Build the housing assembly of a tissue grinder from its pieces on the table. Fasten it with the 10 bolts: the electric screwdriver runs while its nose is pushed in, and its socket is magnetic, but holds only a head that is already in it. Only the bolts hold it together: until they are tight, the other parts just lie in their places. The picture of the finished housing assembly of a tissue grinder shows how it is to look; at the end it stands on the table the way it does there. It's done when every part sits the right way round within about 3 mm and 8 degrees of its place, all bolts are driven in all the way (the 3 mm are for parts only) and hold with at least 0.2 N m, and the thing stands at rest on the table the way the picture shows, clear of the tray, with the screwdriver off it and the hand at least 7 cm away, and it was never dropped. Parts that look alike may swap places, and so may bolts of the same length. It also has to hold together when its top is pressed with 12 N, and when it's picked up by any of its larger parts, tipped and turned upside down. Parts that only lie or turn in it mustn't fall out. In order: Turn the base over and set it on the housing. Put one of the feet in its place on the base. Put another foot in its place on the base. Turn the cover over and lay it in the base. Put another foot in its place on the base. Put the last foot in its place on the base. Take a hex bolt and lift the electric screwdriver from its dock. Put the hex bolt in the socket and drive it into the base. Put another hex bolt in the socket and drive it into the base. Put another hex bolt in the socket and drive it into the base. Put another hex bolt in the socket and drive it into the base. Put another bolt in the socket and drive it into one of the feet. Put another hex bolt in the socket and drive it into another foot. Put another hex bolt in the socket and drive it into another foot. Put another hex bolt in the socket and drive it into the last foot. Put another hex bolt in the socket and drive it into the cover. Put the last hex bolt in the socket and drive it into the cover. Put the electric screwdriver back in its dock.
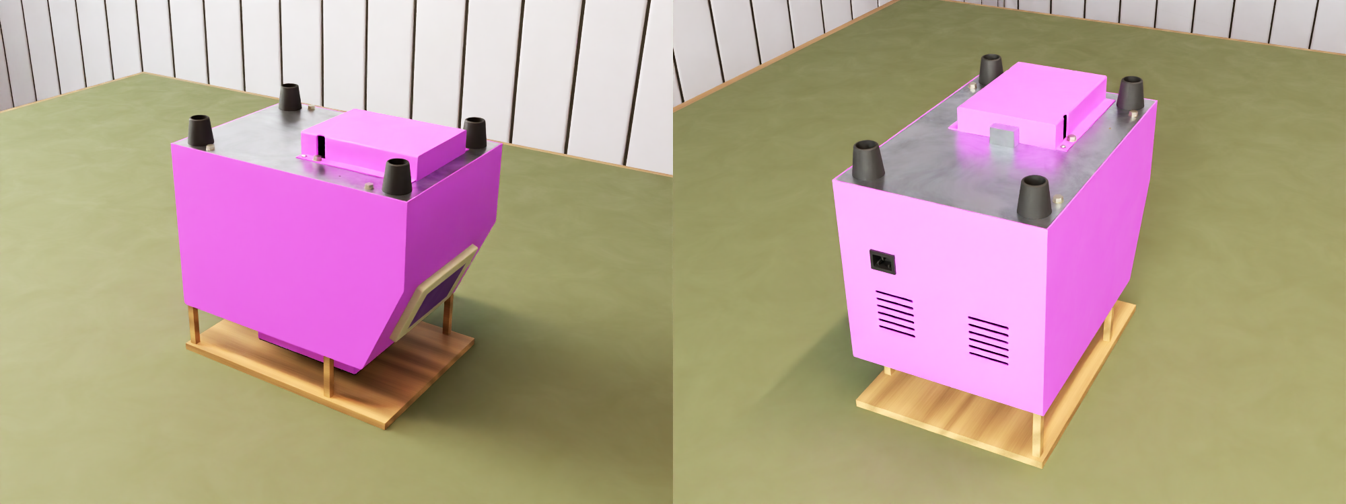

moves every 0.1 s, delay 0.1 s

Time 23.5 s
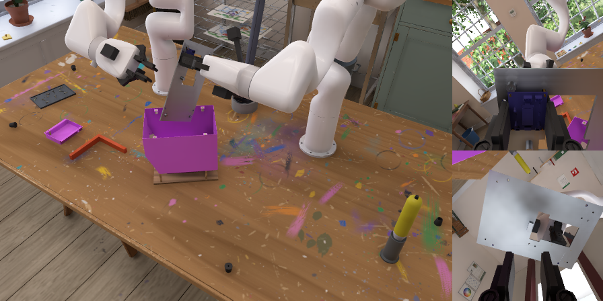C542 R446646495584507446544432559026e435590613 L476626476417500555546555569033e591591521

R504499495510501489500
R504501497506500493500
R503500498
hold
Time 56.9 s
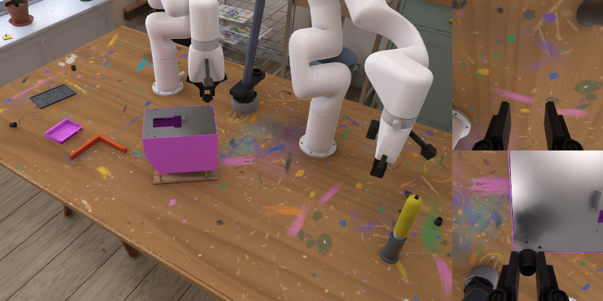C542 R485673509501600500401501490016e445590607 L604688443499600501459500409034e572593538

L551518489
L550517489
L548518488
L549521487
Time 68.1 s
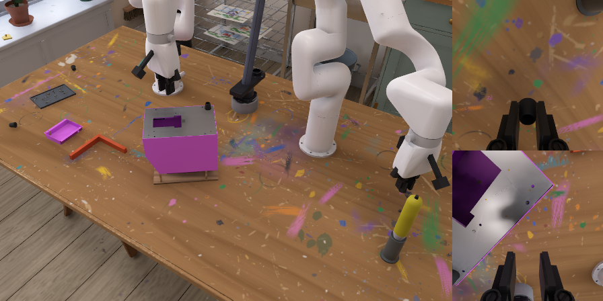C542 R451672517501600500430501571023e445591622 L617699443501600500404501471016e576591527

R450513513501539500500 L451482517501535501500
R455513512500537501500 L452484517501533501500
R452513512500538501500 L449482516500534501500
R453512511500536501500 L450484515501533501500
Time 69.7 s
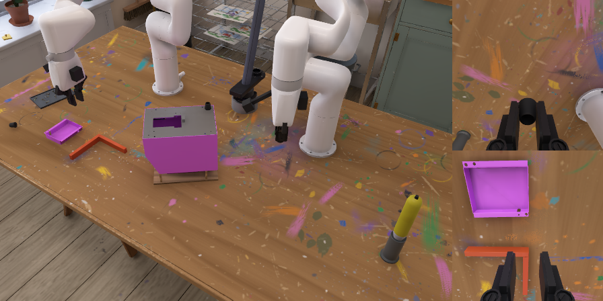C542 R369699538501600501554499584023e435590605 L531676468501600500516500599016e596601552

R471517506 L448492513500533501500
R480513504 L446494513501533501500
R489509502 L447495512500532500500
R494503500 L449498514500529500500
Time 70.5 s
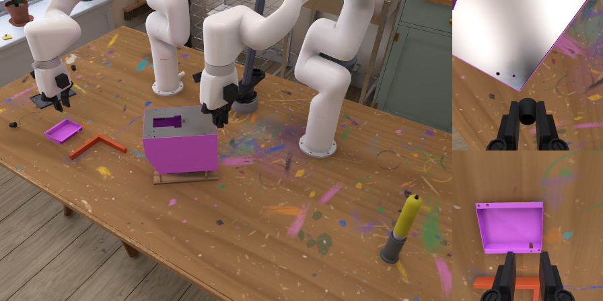C542 R359705540501600501554499584023e429592599 L493673479501600500579500561016e586592531

L486501504500502501500
L493500501
hold
L500500500
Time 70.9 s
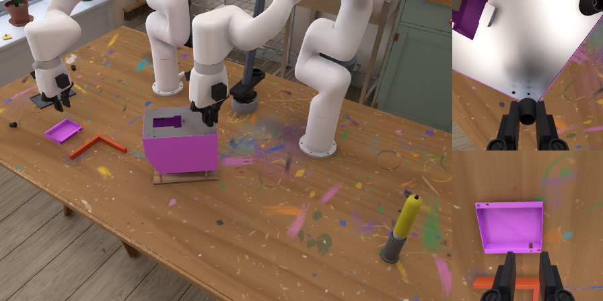C542 R359705540501600501554499584023e429592599 L488673480500600500581500558016e582591527

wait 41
R500502501 L500501500
R501505502 L500503500
R503511505 L501506500501500499500
R505517507500499500500 L501509500
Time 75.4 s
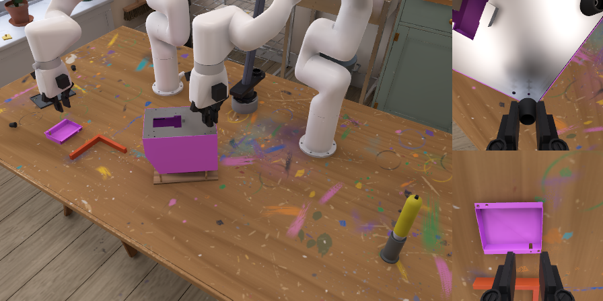C542 R360706540501600501554499584023e429592599 L488674480500600500581500559016e582591527

R506524508 L500509499
R507528509 L500509499
R506529508499499500500 L500508500
R503526506 L501507500
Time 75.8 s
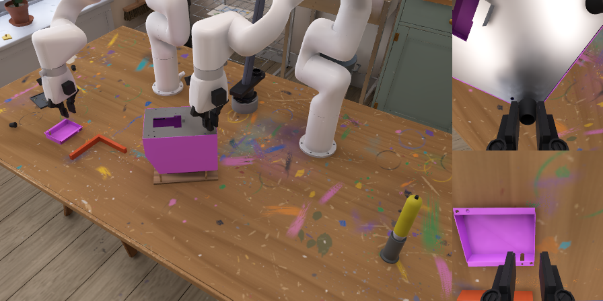C542 R362716544501600501553499585023e426593596 L488678480501600501581499559016e580591526

R500521503 L500504500
R500517501 L500504500
R500513500500500500500
R500509499 L500503501501500500515
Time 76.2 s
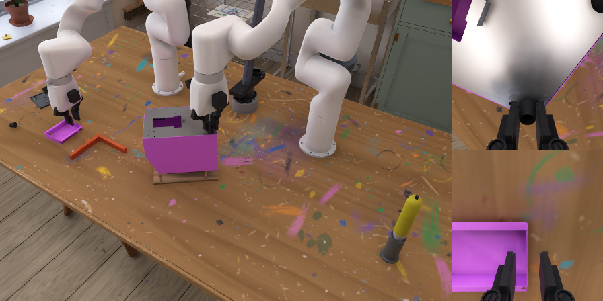C542 R362724545501600500552500585023e423594593 L488680480500600501581499559016e580591526

R499505499 L500503501501500500514
R500503499
hold
hold
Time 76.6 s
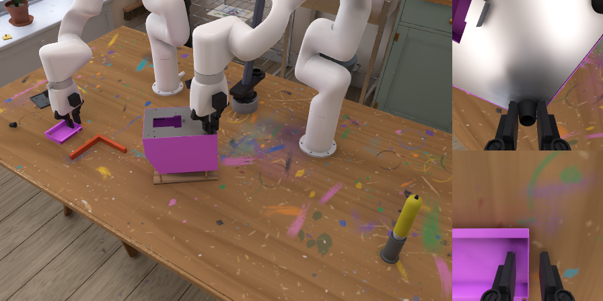C542 R362727545501600500552499585023e421595591 L488681480501600502581499559027e580591526

R500500500500500500476
hold
hold
hold
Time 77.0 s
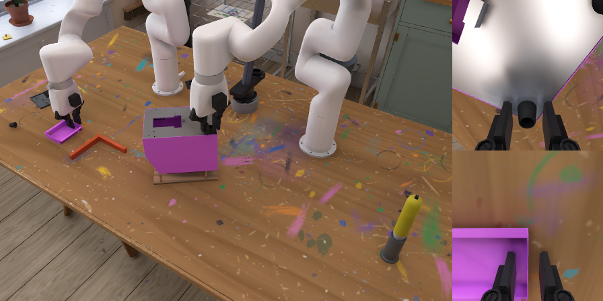C542 R363727545501600500552499585019e421595591 L488680480500600502581499559030e580591526

hold
hold
hold
hold
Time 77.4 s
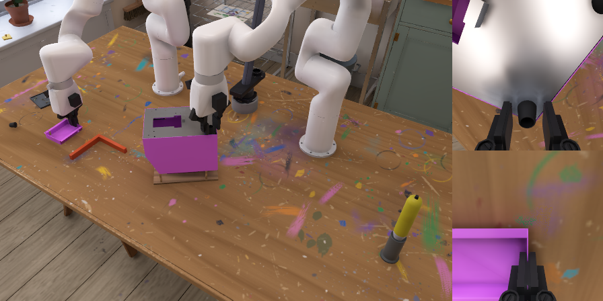C542 R362727545501600500552499585000e421595591 L488680480500600502581499559030e580591526

hold
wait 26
R499499500 L500499499
R499497500 L501496499
R499494500 L500492499
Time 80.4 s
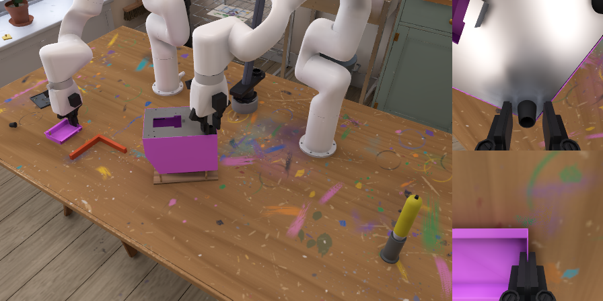C542 R362727545501600500552499585000e421595591 L488680480500600502581499559030e580591526

R500490500 L500487500
R502484499499502499500 L499482500502500502500
R504477498498504497500 L498477500504499506540
R508471496497507493500 L497475499508496511540
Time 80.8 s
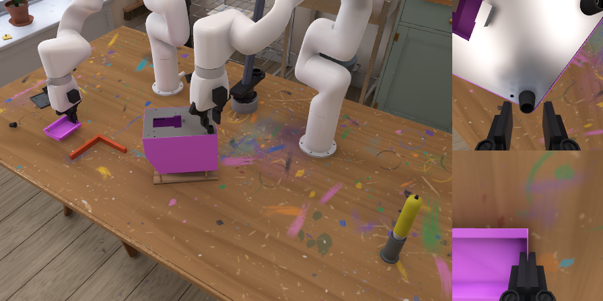C542 R363720544503600499555500584000e425593595 L488673480497600504581500559030e582591527

R512466493495511490500 L494475501513495517540e513503511
R519462489494514487500 L491475500518493522540
R526459486493517484500 L487476501522492527540
R532458483493519481500 L484476501525492530533
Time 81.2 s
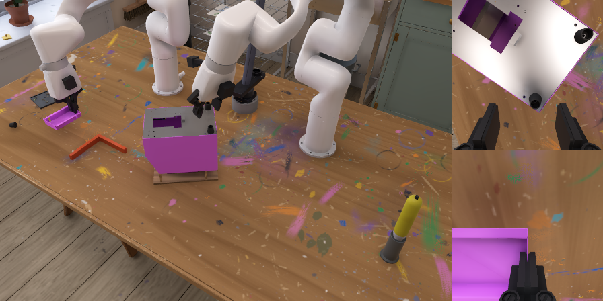C542 R369708541515598491567496574000e430591601 L485664480472594521575508566060e586592530

R534458481494520479500 L481478501526492531500
R535462480495518478500 L480480501527493529500
R536461477496518477500 L480482500529494529500
R536463477497517477500 L478484501529495529500
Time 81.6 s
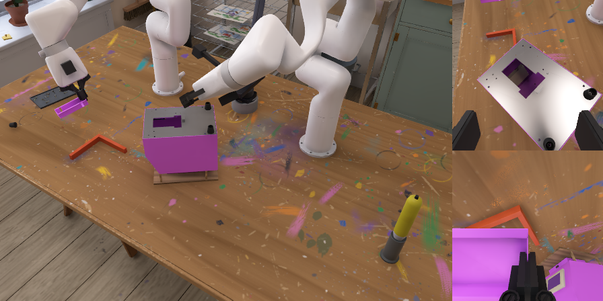C542 R383691534538590476581480555000e436590607 L477655481436562545564510577088e590592528

R535464477498517477500 L477486502528495528500
R536466476499516476500 L478488504525496524500
R538466475500515475500 L481489503520497520500
R541467475500514474500 L485491503515499515500
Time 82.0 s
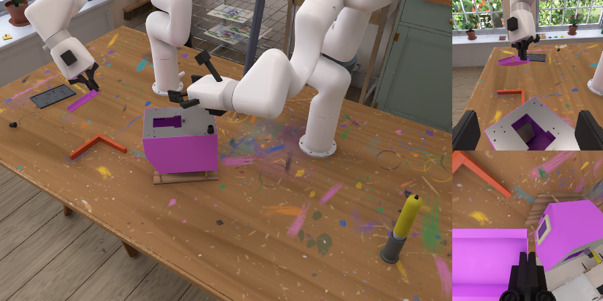C542 R398677524557574464582454535000e438590610 L468648482418517555556503583088e584590519

R540467475501513474500 L490496503510499509500
R539470477502512474500 L495498502505499505500
R539470477503511474500
R540470476504510473500
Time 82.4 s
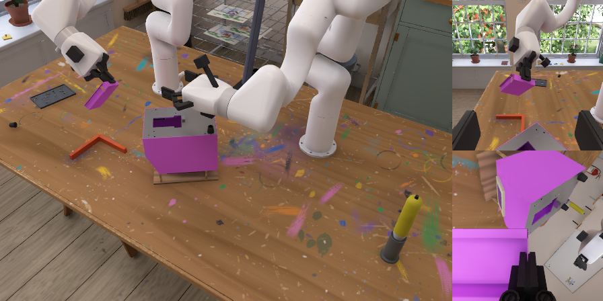C542 R416662513573549453562424518000e440590612 L464646483417500555555500583088e578590515

R540470475504508472500
R540468475504507472500
R537467475505506473500
R538466476505504474500
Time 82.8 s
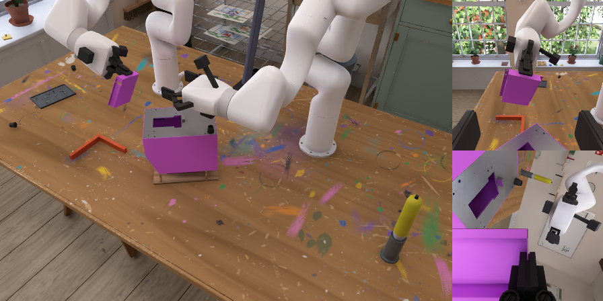C542 R430651504581526448535407508000e441590612 L464646483417500555555500583088e578590515

R536467478504503476500
R531471482503503481500
R525475486502502487500
R518483491502501491500
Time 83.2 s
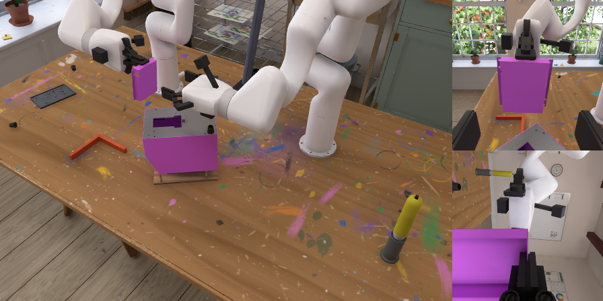C542 R444638496584504445505400501000e442590612 L464646483417500555555500583088e578590515

R511491494
R506496497
hold
hold
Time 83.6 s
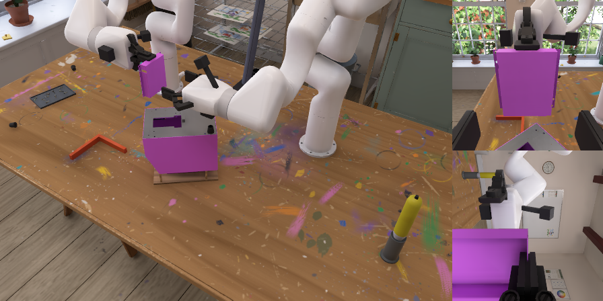C542 R448634494584500445500400500000e443590613 L464646483417500555555500583088e578590515

hold
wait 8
L499500500
L497500502
L492500505
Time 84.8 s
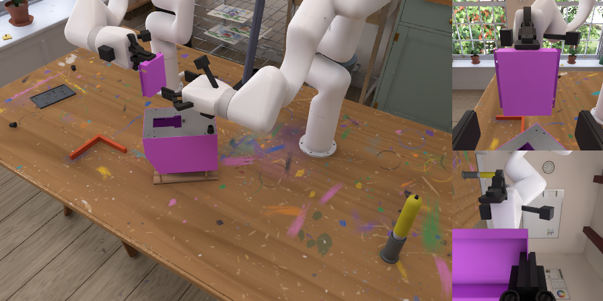C542 R448634494584500445500400500000e443590613 L464646483416500555555500584088e578590515

L485499509501500501500
L481498511
L480499514
L481499512
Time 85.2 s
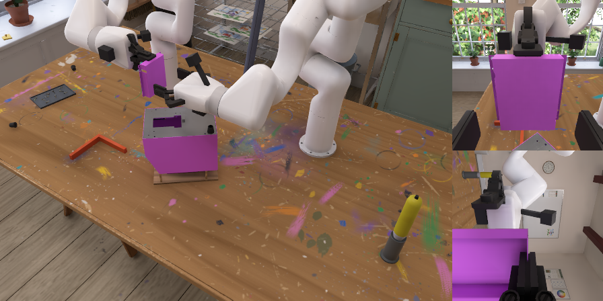C542 R448634494584500445500400500000e443590613 L458646487417499555555500583088e576590514

L484500511
L487499508500499500500
L490499506
L493500505
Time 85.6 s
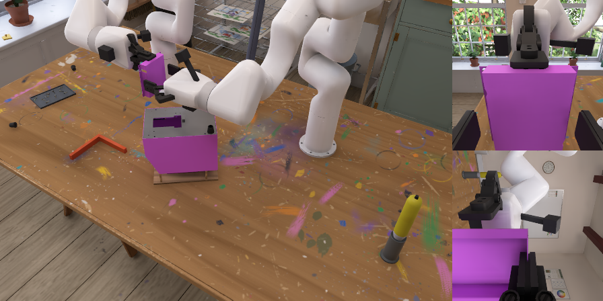C542 R448634494584500445500400500000e443590613 L452646491417499555555500584088e574590514

L496500502
hold
hold
L500500500500500500460
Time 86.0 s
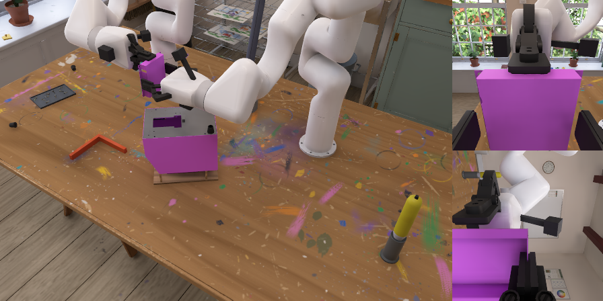C542 R448634494584500445500400500000e443590613 L450646492416499555555500584088e573590514

L500500501500500500460
L500500500500500500460
L500500500500500500460
R500500500500500499500 L500500500500500500460
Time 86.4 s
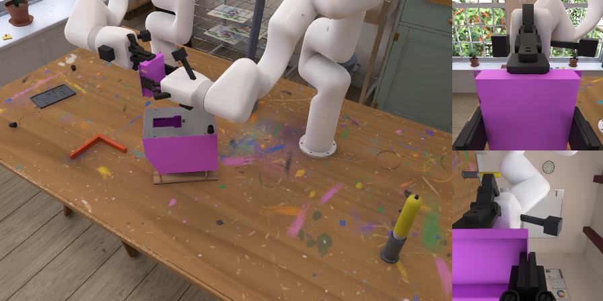C542 R448634494583500445500400500000e443590613 L450646492416499555555500584072e573590514

L500500500500500500490
L500500500500500500490
L500500500500500500490
hold
